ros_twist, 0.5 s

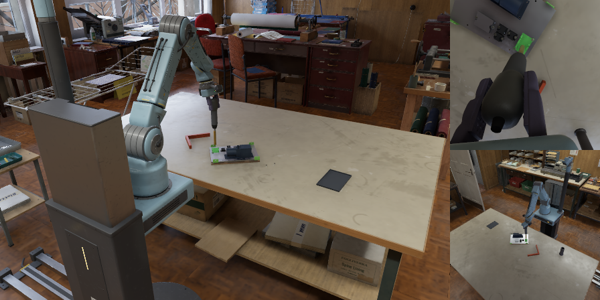R 566 68 1000, -5 -25 -97, -99 16 1, 34. Base. Camera -697 -812 1543, 75 49 -44, 53 -85 -2

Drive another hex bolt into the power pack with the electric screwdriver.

twist: {linear: {x: -0.049, y: -0.011, z: -0.039}, angular: {x: -0.01, y: 0.01, z: 0.46}}
gripper: {position: 0.020}
cmd_vel: {linear: {x: 0.000, y: 0.000}, angular: {z: 0.000}}
